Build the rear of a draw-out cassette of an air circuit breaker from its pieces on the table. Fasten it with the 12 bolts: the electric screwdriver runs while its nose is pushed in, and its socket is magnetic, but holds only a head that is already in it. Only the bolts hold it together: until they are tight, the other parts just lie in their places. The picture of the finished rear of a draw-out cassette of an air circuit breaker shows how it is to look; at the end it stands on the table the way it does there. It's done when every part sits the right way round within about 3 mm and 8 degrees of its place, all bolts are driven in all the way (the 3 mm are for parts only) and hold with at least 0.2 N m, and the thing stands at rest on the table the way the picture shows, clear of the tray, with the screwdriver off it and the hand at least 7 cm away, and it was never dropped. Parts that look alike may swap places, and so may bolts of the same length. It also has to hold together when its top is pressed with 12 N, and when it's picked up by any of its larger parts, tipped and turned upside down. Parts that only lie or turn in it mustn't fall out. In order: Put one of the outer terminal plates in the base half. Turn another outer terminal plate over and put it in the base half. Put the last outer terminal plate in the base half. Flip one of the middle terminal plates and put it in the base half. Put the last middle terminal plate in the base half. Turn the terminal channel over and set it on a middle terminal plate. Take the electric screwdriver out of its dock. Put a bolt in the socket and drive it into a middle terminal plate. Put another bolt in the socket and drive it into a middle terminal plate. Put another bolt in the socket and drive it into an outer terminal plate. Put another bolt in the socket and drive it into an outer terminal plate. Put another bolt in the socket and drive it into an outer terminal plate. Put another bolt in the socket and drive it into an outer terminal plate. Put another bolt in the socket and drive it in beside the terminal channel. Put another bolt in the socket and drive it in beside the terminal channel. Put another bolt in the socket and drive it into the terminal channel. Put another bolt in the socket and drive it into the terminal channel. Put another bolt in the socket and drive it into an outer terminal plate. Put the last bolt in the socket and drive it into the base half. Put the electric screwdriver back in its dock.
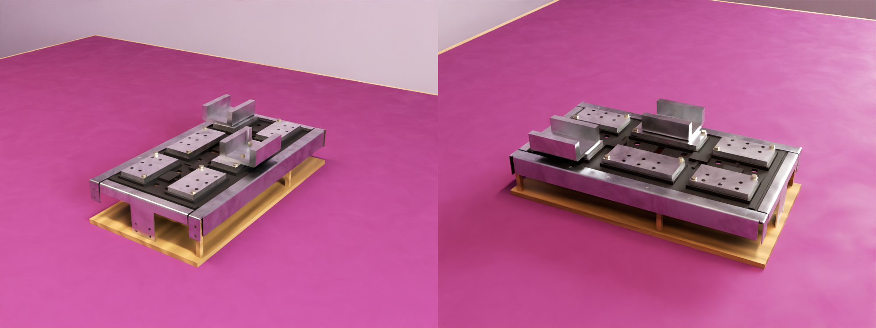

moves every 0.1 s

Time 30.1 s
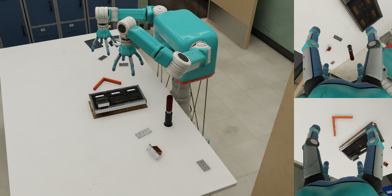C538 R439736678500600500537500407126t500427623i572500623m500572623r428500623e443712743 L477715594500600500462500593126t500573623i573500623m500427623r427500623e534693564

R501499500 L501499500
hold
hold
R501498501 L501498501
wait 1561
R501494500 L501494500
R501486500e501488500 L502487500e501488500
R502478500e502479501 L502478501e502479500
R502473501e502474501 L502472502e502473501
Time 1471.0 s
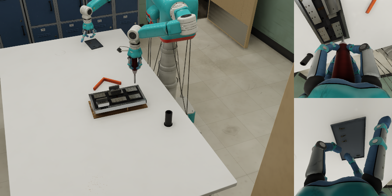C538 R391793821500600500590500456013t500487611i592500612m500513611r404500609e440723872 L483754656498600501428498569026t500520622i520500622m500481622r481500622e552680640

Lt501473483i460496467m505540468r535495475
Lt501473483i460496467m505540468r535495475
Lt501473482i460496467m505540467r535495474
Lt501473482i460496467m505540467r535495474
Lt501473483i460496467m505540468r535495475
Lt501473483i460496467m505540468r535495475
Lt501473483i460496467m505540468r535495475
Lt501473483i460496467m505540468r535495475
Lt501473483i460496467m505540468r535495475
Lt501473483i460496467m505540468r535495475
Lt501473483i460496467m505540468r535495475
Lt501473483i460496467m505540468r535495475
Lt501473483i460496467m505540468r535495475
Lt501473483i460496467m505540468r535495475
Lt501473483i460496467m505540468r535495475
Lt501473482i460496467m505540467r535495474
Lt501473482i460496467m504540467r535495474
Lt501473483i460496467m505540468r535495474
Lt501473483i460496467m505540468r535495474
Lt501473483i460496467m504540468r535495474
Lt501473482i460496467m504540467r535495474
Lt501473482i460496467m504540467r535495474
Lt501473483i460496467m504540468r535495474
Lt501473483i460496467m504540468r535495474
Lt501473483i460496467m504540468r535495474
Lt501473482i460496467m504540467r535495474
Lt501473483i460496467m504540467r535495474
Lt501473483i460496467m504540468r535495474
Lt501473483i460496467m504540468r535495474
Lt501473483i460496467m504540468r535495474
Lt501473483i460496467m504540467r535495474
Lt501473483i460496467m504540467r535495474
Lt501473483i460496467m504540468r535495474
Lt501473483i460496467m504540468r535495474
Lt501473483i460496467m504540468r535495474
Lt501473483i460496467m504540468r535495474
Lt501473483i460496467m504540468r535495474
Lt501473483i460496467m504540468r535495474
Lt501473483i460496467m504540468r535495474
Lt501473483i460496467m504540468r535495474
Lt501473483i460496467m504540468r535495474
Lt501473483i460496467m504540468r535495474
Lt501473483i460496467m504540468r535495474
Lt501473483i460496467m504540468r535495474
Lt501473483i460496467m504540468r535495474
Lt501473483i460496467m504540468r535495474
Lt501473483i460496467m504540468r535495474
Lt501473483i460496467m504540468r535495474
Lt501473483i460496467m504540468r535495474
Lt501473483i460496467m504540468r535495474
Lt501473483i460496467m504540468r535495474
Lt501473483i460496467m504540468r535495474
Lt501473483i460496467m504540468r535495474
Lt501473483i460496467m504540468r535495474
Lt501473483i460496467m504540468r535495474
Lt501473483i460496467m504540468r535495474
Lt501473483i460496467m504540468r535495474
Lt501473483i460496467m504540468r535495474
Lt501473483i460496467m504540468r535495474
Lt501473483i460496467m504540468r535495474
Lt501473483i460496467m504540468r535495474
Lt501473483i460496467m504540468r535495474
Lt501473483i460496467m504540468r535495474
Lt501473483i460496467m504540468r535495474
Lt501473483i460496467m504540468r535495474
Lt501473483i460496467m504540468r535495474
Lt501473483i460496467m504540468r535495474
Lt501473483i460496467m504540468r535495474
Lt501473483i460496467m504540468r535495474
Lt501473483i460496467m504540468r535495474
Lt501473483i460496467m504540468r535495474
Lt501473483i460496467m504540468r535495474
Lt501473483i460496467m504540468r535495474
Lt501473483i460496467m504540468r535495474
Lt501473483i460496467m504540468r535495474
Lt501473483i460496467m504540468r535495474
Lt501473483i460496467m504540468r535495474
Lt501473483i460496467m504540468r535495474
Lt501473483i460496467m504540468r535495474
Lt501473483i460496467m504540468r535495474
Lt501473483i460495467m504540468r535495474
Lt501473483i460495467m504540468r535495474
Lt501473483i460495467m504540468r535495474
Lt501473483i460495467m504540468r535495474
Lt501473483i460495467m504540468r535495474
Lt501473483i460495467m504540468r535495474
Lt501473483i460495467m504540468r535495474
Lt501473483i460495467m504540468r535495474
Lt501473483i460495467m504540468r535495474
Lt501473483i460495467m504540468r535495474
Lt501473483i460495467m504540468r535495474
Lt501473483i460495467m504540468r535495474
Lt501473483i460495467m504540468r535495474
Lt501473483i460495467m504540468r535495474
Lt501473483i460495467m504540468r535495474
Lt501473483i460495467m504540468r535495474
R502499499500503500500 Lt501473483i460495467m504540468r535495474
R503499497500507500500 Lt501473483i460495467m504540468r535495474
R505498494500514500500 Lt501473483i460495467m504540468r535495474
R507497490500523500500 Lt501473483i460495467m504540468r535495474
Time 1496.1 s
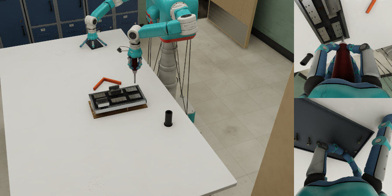C538 R399807809500600499515499401002t500492610i596500609m500507610r404500609e442734865 L483754656498600501428498569026t500521622i520500622m500481622r481500622e552680640

Rt500504501m500496501 Li460495466m502540467r536494472
Rt500504501m500496501 Li460495467m502540468r536494472
Rt500502498m500496497 Li460495467m502540468r536494472
Ri499500501m500496496r501500501 Li460495467m502540468r536494472
Ri498500502r502500502 Li460495467m502540467r536494472
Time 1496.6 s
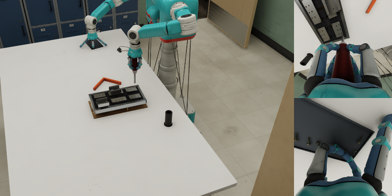C538 R399807809500600499515499401000t500494610i596500609m500506610r404500609e442734865 L483754656498600501428498569026t500521622i520500622m500481622r481500622e552681640

Li460495467m502540467r536494472
Rt500501499 Li460495467m502540468r536494472
Ri499500501m500496498r501500501 Li460495467m502540468r536494472
R501500501i499500501 Li460495467m502540468r536494472
R501498502 Li460495467m502540467r536494472
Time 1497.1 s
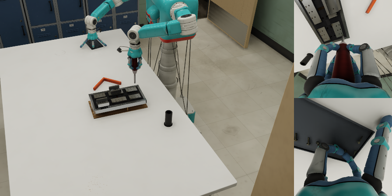C538 R399807809500600499515499401000t500494609i594500611m500506609r406500611e442734865 L483754656498600501428498569026t500521622i520500622m500481622r481500622e552680640

R501495502 Li460495467m502540467r536494472
R501492501t500502499 Li460495467m502540468r536494472
R501491500t500503498i499500501m500495497r501500501 Li460495467m502540468r537494472
R501492500t500504498m500495496 Li460495467m502540468r537494472
Rm500494495r502500501 Li460495467m502540467r537494472
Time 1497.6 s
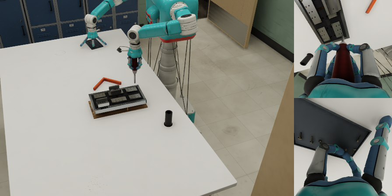C538 R399804809500600499515499401000t500494610i593500612m500505610r407500611e442732866 L483754656498600501428498569026t500521622i520500622m500481622r481500622e552680640

R500497500t500505497i499500501m500493495 Li460495467m502540467r537494472
Rm500491494r501500501 Li460495467m502540468r537494472
Rt500506496i499500501m500490493r504500503 Li460495467m502540468r537494472
R501498500t500507495m500489492 Li460495467m502540468r537494472
Ri498500501m500489491r502500502 Li460495467m502540467r537494472
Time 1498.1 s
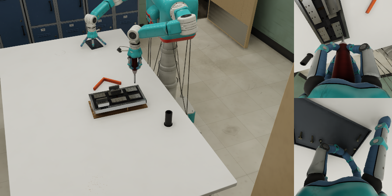C538 R399804809500600499515499401000t500494610i592500612m500505611r411500615e442732866 L483754656498600501428498569026t500521622i520500622m500481622r481500622e552680640

Rt500508494m500488490r502500501 Li460495467m502540467r537494472
Rt500509493i499500501m500487489 Li460495467m502540468r537494472
Ri496500503m500486488 Li460495467m502540468r537494472
Rt500509492m500485487r503500502 Li460495467m502540468r537494472
Rt500510492i498500501 Li460495467m502540467r537494472
Rt500510491i499500501m500484485r503500502 Lt500474484i460495467m502540467r537494472
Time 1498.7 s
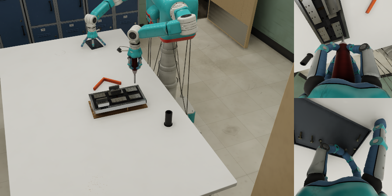C538 R399804809500600499515499401000t500494610i587500616m500505611r415500617e442732866 L483754656498600501428498569026t500521622i520500622m500481622r481500622e552680640

Rt500511491i498500501m500483485 Li460495467m502540468r537494472
Rm500483484r502500501 Li460495467m502540468r537494472
Rt500511490i499500500m500482483r502500501 Li460495467m502540468r537494472
Rt500512489i498500501m500481482r502500501 Li460495467m502540467r537494472
Ri496500502m500481481r502500501 Li460495467m502540467r537494472
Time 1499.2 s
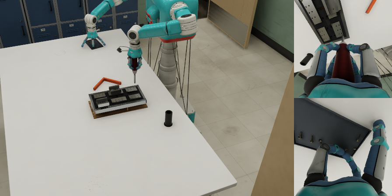C538 R399804809500600499515499401000t500495610i584500617m500505611r418500618e442732866 L483754656498600501428498569026t500521622i520500622m500481622r481500622e552680640

Rt500511491m500483485 Li460495467m502540468r537494472
Rt500508493i498500501m500486488r499500500 Li460495467m502540468r537494472
Rt500506496i502500499m500490492r498500499 Li460495467m502540468r537494472
Rt500503498i504500498m500494496r496500498 Li460495467m502540467r537494472
Ri506500497m500495496r495500497 Li460495467m502540467r537494472
Ri505500497r495500496 Li460495467m502540468r537494472
Ri504500497r496500497 Li460495467m502540468r537494472
Ri505500496 Li460495467m502540468r537494472
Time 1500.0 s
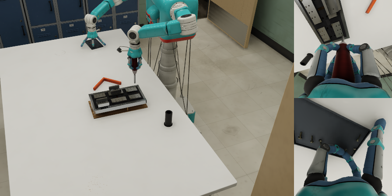C538 R399804809500600499515499401000t500495610i587500616m500505611r412500615e442732866 L483754656498600501428498569026t500521622i520500622m500481622r481500622e552680640

Rr497500498 Li460495467m502540467r537494472
Li460495467m502540467r537494472
Rt500502498 Li460495467m502540468r537494472
Li460495467m502540468r537494472
Li460495467m502540468r537494472
Rm500495497 Li460495467m502540467r537494472
Li460495467m502540467r537494472
Li460495467m502540468r537494472
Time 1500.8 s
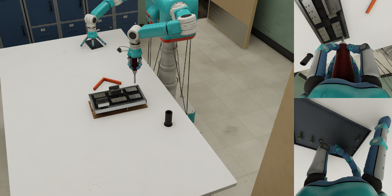C538 R399804809500600499515499401000t500495610i592500612m500504610r410500613e442732866 L483754656498600501428498569026t500521622i520500622m500481622r481500622e552680640

Li460495467m502540468r537494472
Li460495467m502540468r537494472
Li460495467m502540467r537494472
Li460495467m502540467r537494472
Li460495467m502540467r537494471
Li460495467m502540468r537494472
Li460495467m502540468r537494472
Li460495467m502540467r537494471
Li460495467m502540467r537494472
Li460495467m502540467r537494471
Li460495467m502540468r537494472
Li460495467m502540468r537494472
Li460495467m502540467r537494471
Li460495467m502540467r537494471
Li460494467m502540467r537494471
Li460494468m502540468r537494472
Li460494468m502540468r537494472
Li460494467m502540467r537494471
Li460494467m502540467r537494471
Li460494467m502540467r537494471
Li460494468m502540468r537494472
Li460494468m502540468r537494472
Li460494467m502540467r537494471
Rt500503498 Li460494467m502540467r537494471
Rt500504498m500494496 Li460494467m502540467r537494471
Rt500504497m500494495r501500501 Li460494468m502540468r537494472
Rt500505497i500500499m500493495 Li460494468m502540468r537494472
Rt500503498m500495497 Li460494467m502540467r537494471
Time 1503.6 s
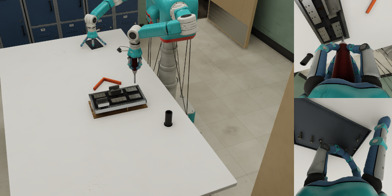C538 R399804809500600499515499401000t500495610i591500613m500504611r410500614e442732866 L483754656498600501428498569026t500521622i520500622m500481622r481500622e552680640

Li460494467m502540467r537494471
Rr499500499 Li460494467m502540467r537494471
Li461494468m502540468r537494472
Ri504500497 Li461494468m502540468r537494472
Li460494467m502540467r537494471
Li460494467m502540467r537494471
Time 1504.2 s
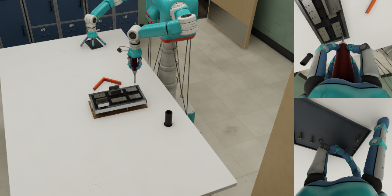C538 R399804809500600499515499401000t500495611i591500613m500504611r409500613e442732866 L483754656498600501428498569026t500521622i520500622m500481622r481500622e552680640

Li461494467m502540467r537494471
R501495500 Li461494468m502540468r537494472
R501491500r501500501 Li461494468m502540468r537494472
R501490501r502500501 Li461494467m502540467r537494471
R501491501i499500501r503500502 Li461494467m502540467r537494471
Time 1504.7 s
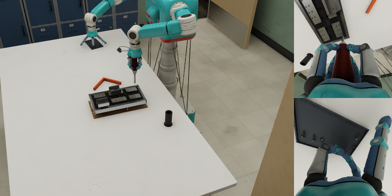C538 R399802809500600499515499401000t500495611i593500612m500504611r411500614e441731867 L483754656498600501428498569026t500521622i520500622m500481622r481500622e552680640

R500493500i498500501r503500502 Li461494467m502540467r537494471
R500496500i498500502r503500502 Li461494468m502540468r537494472
Ri498500502r504500503 Li461494468m502540468r537494472
Ri495500503r505500503 Li461494467m502540467r537494471
Ri497500503r505500503 Li461494467m502540467r537494471
